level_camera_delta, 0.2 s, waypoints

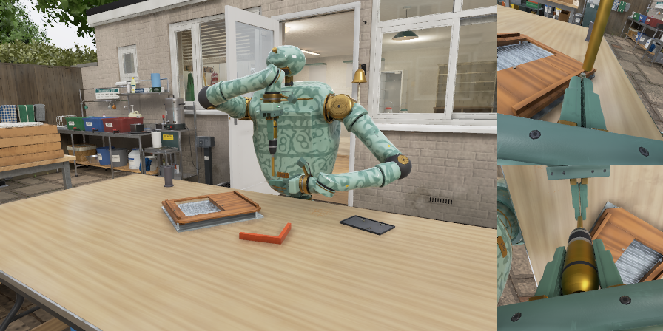R 85 134 1255, 0 100 1, -42 1 -91, 30. L 86 309 1254, -82 8 57, 57 -1 82, 2. Base. Camera 1182, 0 19 98, 100 2 0

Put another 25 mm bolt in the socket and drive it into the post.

R500499500500500500487 L500499500500500500498 B500500500
